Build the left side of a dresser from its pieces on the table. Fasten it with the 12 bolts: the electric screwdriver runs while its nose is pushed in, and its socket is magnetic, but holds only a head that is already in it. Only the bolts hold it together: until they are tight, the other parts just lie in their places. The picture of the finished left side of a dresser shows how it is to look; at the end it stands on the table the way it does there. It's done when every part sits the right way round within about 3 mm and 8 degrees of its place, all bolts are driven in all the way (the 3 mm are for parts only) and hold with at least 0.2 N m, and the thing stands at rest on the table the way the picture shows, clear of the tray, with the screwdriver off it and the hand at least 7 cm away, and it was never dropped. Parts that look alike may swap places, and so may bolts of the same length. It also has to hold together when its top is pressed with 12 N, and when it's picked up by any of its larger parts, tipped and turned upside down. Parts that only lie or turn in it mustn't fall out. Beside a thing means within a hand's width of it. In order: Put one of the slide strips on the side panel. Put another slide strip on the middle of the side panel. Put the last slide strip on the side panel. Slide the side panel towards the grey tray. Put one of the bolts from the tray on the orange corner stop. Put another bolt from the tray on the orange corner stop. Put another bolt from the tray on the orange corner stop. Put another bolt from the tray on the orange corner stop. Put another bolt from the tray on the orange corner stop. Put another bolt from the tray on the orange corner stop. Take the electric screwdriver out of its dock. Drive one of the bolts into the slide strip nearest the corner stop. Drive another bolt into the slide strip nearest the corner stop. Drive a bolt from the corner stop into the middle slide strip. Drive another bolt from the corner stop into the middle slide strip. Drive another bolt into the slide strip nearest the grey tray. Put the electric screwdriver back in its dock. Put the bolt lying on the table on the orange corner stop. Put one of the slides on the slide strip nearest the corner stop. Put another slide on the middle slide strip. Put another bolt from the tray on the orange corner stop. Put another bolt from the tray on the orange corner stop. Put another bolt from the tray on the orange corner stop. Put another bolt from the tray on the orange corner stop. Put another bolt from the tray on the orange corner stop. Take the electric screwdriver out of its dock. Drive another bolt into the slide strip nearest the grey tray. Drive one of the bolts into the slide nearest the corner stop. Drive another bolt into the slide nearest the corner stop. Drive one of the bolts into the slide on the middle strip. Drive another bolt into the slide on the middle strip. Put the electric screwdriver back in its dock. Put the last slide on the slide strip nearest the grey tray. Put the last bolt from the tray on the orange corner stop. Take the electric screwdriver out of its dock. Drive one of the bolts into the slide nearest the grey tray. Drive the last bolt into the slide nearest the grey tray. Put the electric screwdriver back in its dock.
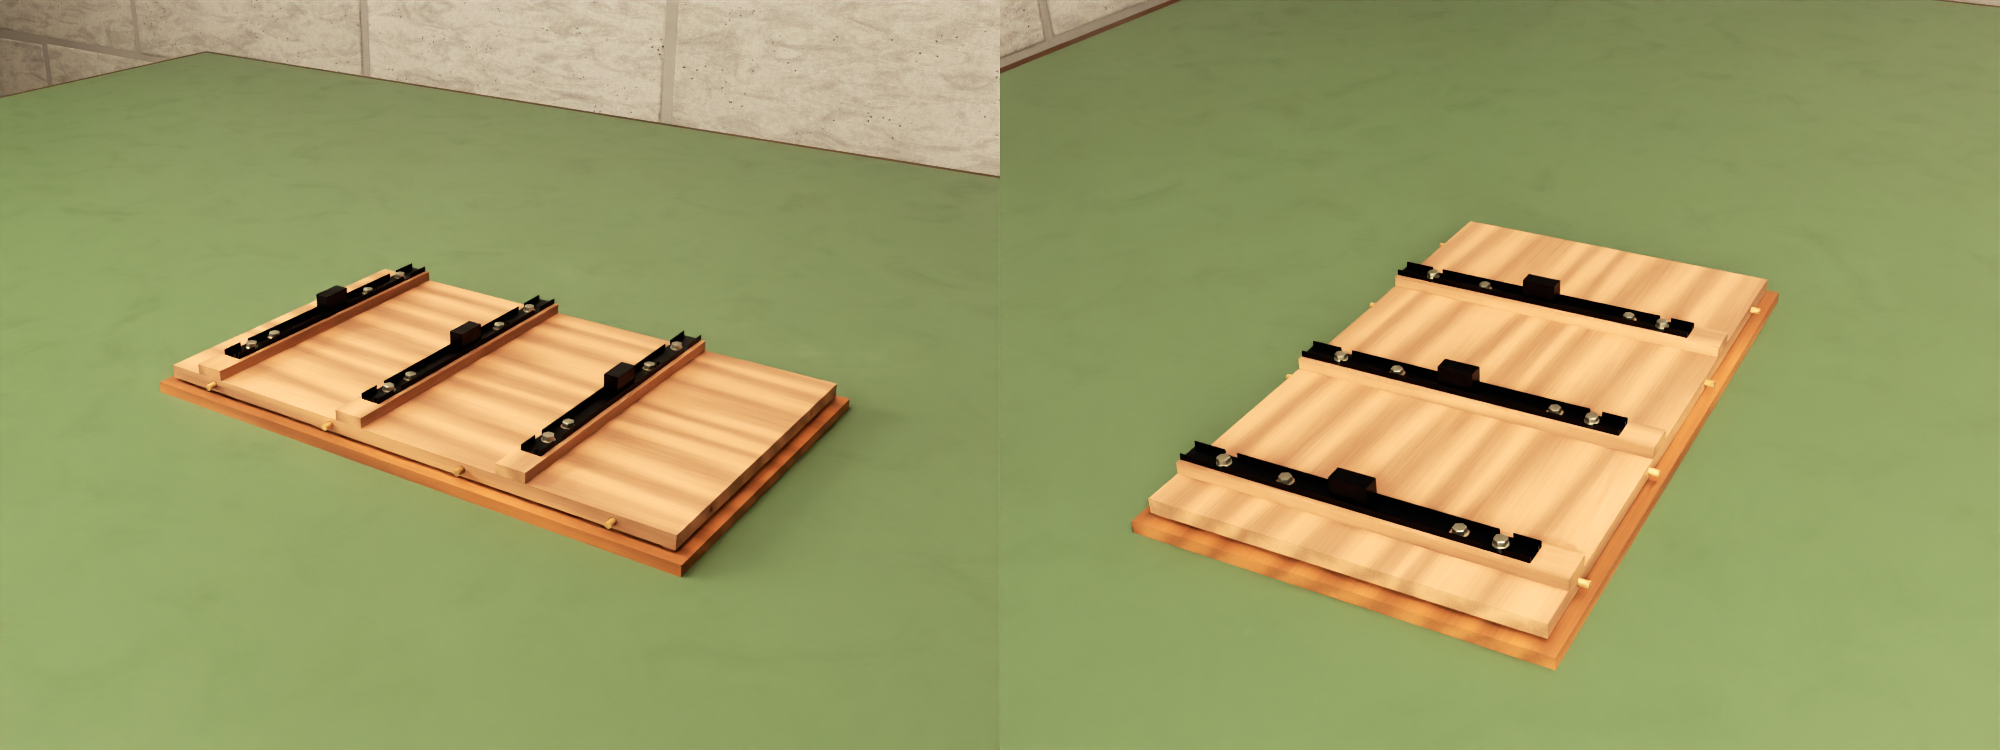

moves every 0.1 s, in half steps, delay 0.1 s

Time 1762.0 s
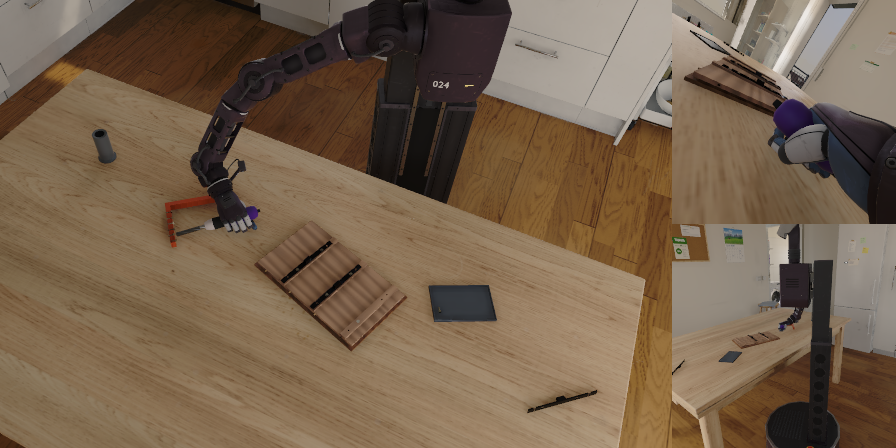C552 R464804477535589472537460416000t530551588i516530565m505528563r493523559l482523556e472723525

R512496501
R512496503
R510496503
hold
hold
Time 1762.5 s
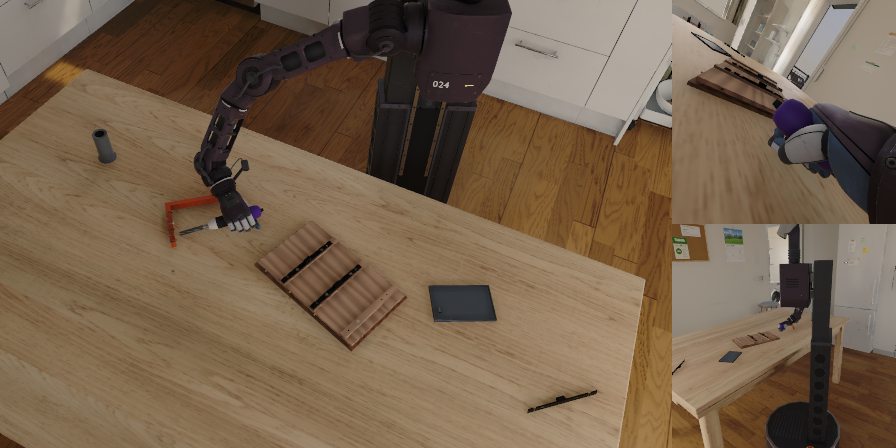C552 R466804477535589472537459416000t530551588i516530565m505528563r493523559l482524556e470721527

hold
hold
hold
hold
hold
hold
hold
hold
hold
hold
hold
Rl501512482
Rl500511482
hold
Rl501510482
hold
hold
hold
Rl500510483
Ri501507477
Ri501508478
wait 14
Rr499511481
hold
hold
hold
hold
hold
hold
hold
hold
hold
hold
hold
hold
hold
Rr498510480
hold
hold
hold
hold
Rr499510480
hold
hold
hold
R500494502502500502500
R499490508508498505500
R499484518518496505500
R498476526527494508500
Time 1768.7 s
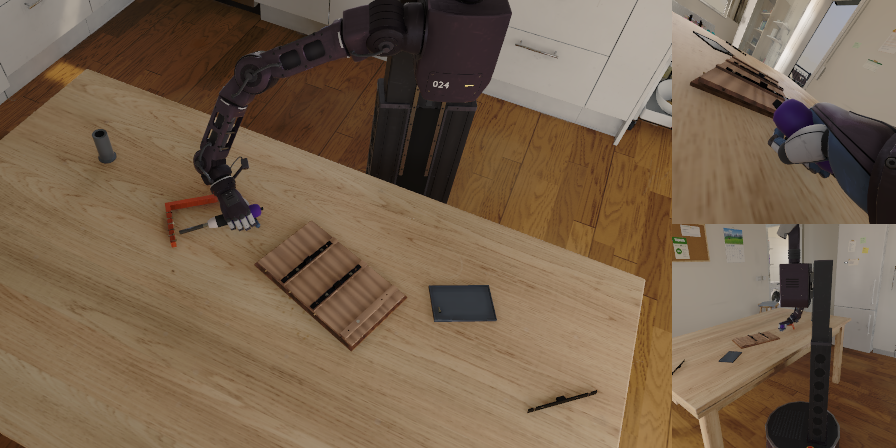C552 R466803479535591475538463415000t530551588i517530565m505528563r492524560l482524556e470719527

R496474532531494508500
R492480527527494508500r499510480
R491494519520496505500
R489510507
R492520499504498502500
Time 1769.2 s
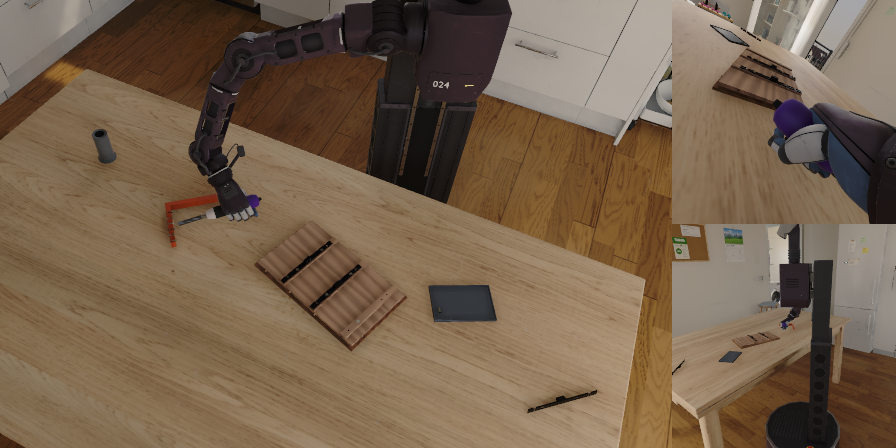C552 R464800485531595496543483411000t530551588i517530565m505528563r493523559l482524556e465707526

R494522498
R494516498i500508477
Rr500511480
Ri500508478
hold
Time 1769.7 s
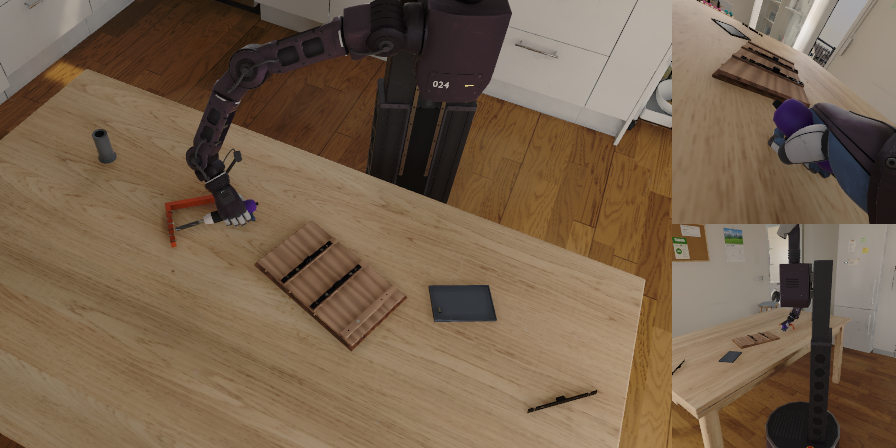C552 R462804485531595497544483412000t530551588i516530565m505528563r493524559l482524556e467713525

hold
hold
hold
Ri501508478r499510480
hold
hold
hold
hold
Rr498510480
hold
hold
hold
hold
hold
Ri501507477
hold
Ri501508478r499511480
R502496502
R502496504
hold
hold
Rr499511480
Rm501509477
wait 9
Rm500509477
hold
hold
hold
hold
R500498500
R498498500
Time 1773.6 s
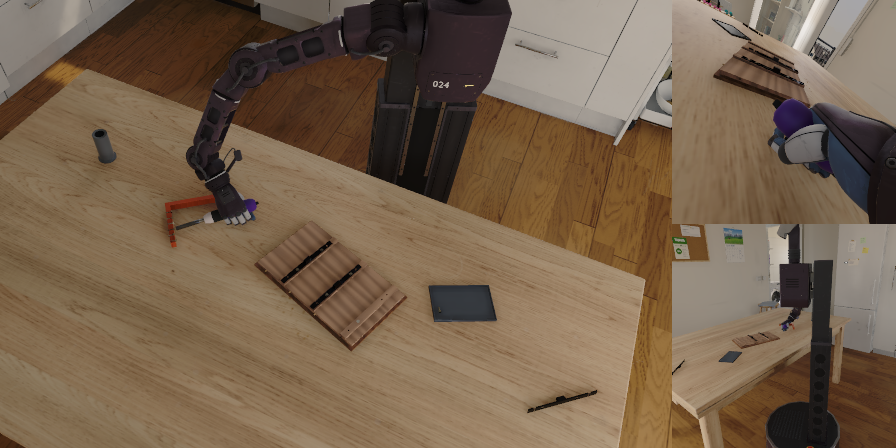C552 R462804485531595497544483412000t530551588i517530565m505528563r493523559l482524556e467713525

hold
hold
hold
hold
hold
hold
hold
hold
hold
Rm500509477l500510484
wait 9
R500498498
hold
R500498500
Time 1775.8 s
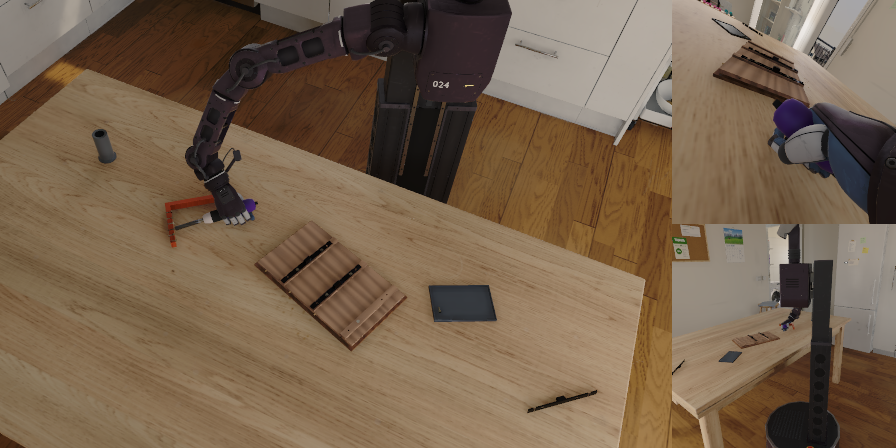C552 R461804485531595497544483412000t530551588i517530565m505528563r493523559l482524556e467713525

R500498500
hold
R500496498
R500498500l501510483
R498498500
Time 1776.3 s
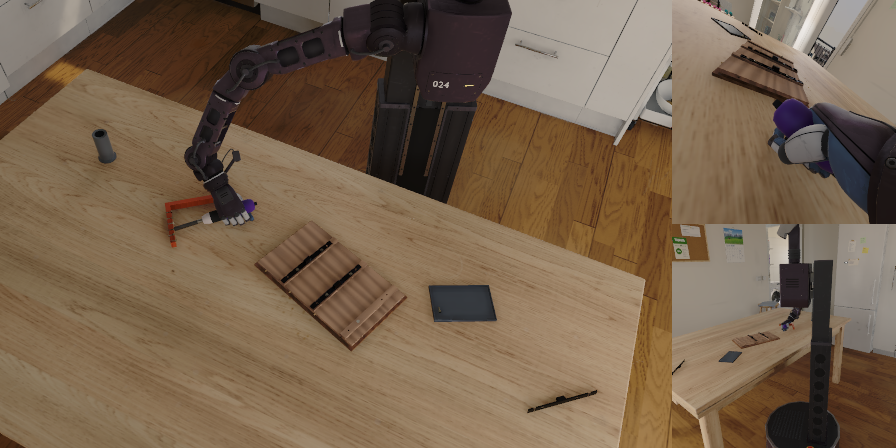C552 R461804485531595497544483412000t530551588i517530565m505528563r493523559l482524556e467714525

R500500500
hold
R500498498
Rl500510483
R500496500
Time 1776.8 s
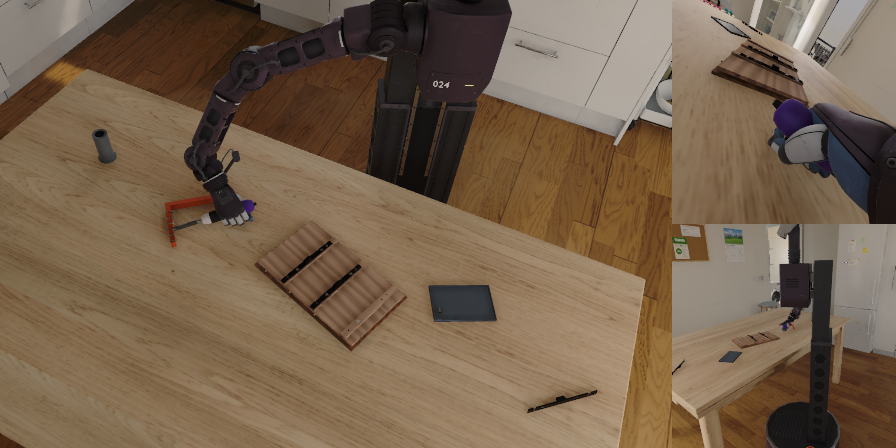C552 R461805485530595497544483412000t530551588i517530565m505528563r493523559l482524556e468715525

hold
hold
hold
hold
hold
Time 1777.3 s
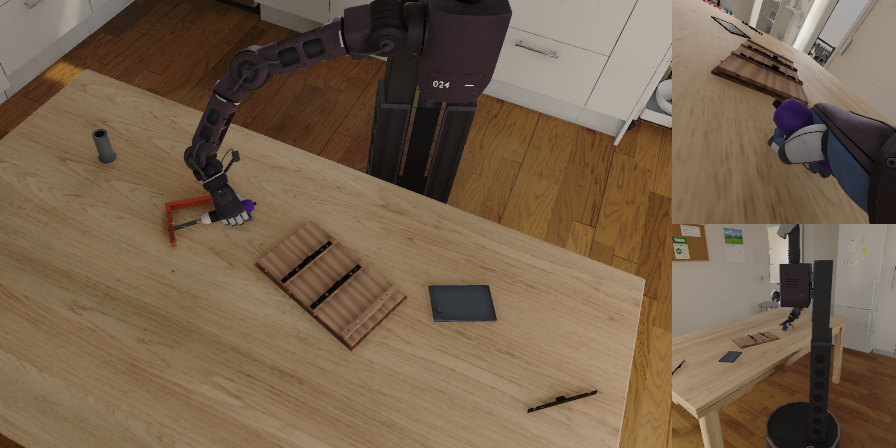C552 R460805485530595497544484412000t530551588i517530565m505528563r493523559l482524556e468714525

hold
Re504510506
hold
hold
hold
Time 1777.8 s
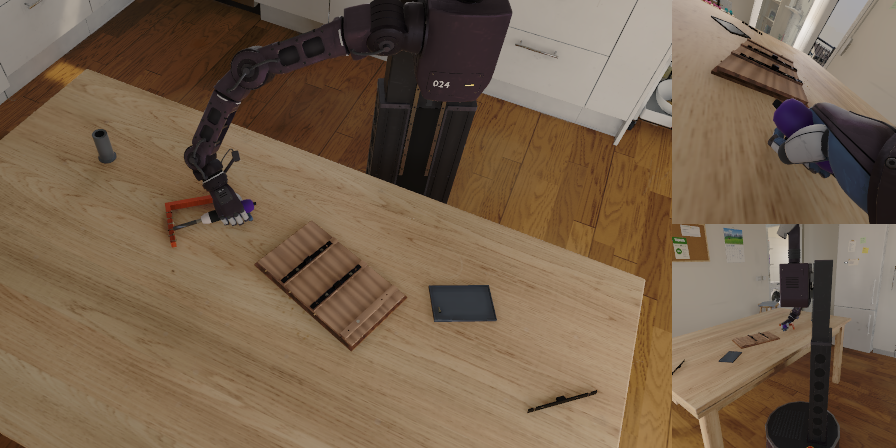C552 R460805485530595497544484412000t530551588i517530565m505528563r493523559l482524556e468715526

hold
hold
hold
hold
hold
hold
Ri500508478
Rr499511481
hold
hold
hold
hold
hold
Ri501508478
hold
hold
hold
hold
Rl501510483
hold
hold
hold
hold
hold
hold
hold
hold
hold
Ri501507477
Ri501508478
Rl500510483
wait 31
Rl501510483
hold
hold
hold
hold
hold
hold
R502490498
R502476498
R511462493500502496500
R525450486498506494500
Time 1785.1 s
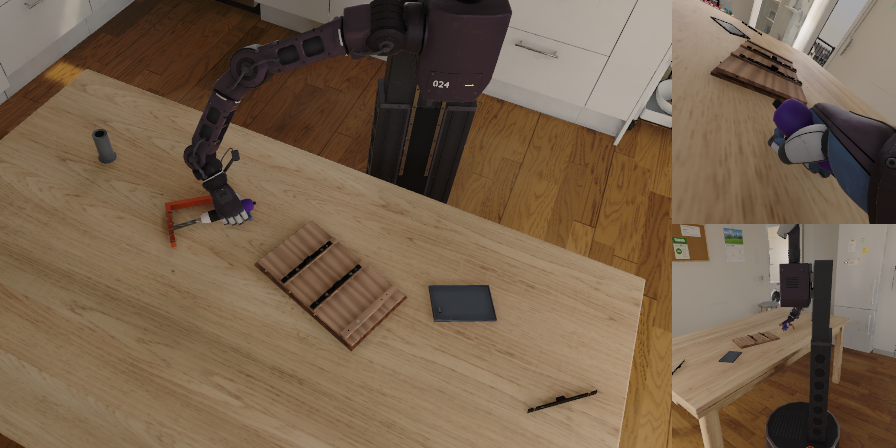C552 R460803485530595497544484411000t530551588i517530565m505528563r493523559l482524556e467713526

R546450473497510488500
R567454461495512482500
R580460450494514477500
R584460446492516475500
R582460446492518475500l500510484
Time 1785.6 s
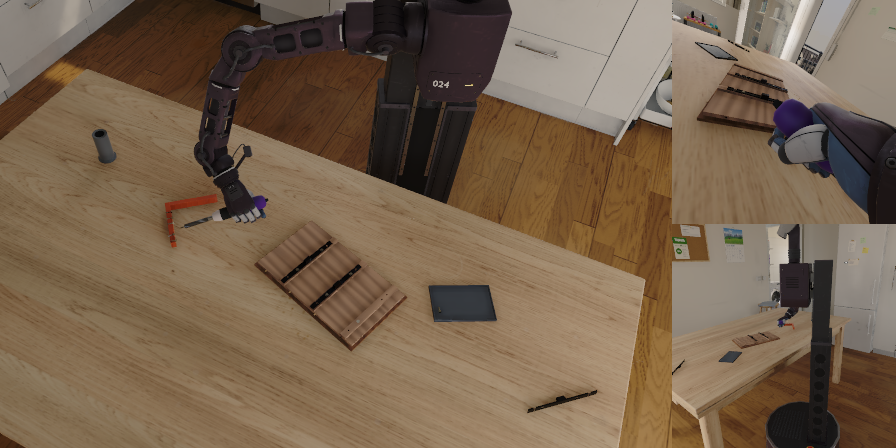C552 R472793478541591492534477409000t530551588i517530565m505528563r493523559l482524556e463702526

R580458448492518473500
R580456450492518473500
R578458450492518473500
R578460448492520473500
R576460446492520471500
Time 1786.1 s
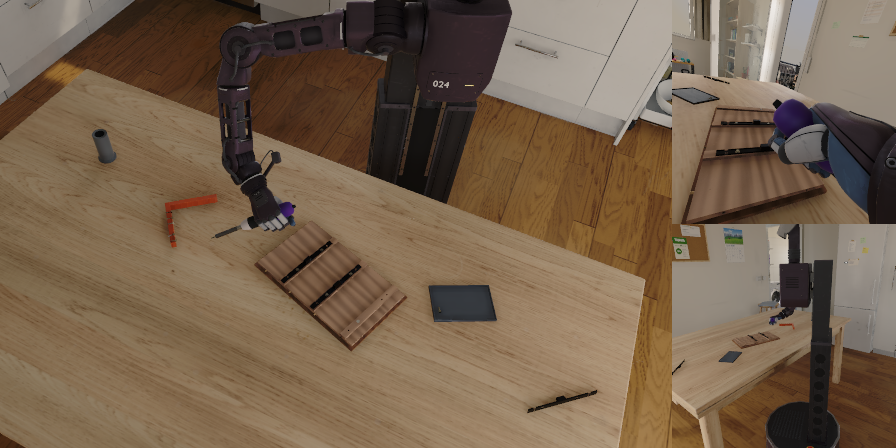C552 R492783464558579479513466407000t530551588i517530565m505528563r493523559l482524556e463700525

R576460446492520471500
R574458445492520471500
R574456443490522471500
R577454442490522469500
R576454444490524467500
